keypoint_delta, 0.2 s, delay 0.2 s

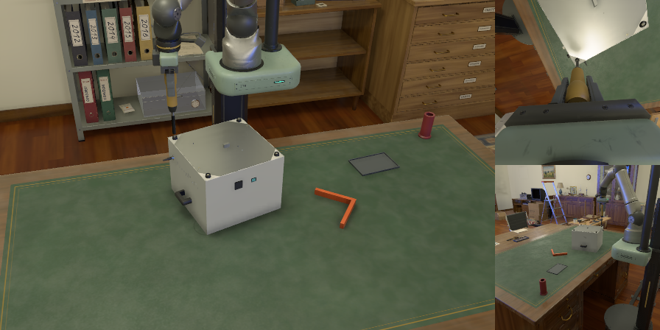R -201 706 1388, 0 100 1, 11 1 -99, 34. Base. Camera 1065, 1 57 82, 100 -2 0

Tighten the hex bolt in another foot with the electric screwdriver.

R501502501501501490499501509 B500500500
